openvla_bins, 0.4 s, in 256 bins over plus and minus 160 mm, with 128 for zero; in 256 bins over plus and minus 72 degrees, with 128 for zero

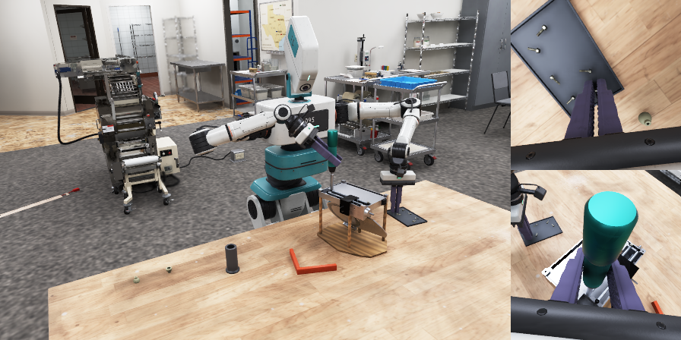R 293 -34 1420, 76 65 -2, -30 33 -89, 30. L 585 165 1666, 5 94 34, -99 1 10, 6. Base. Camera 768, -5 -94 -34

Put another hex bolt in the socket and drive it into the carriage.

128 129 128 128 128 128 0 128 122 125 129 143 133 0 128 128 128
